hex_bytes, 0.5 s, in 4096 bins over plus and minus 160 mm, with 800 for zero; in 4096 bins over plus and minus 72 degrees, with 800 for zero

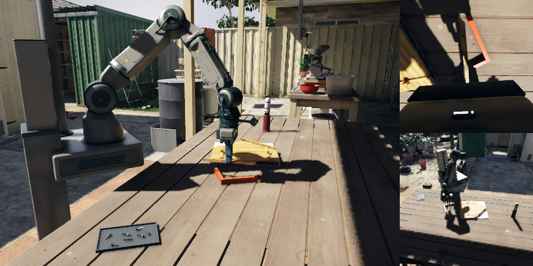R 102 379 1065, 0 100 0, -25 0 -97, 9. Base. Camera 451, 0 25 97, 100 1 0

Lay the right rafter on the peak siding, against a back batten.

72128A7CA8027FB630FF2800800800
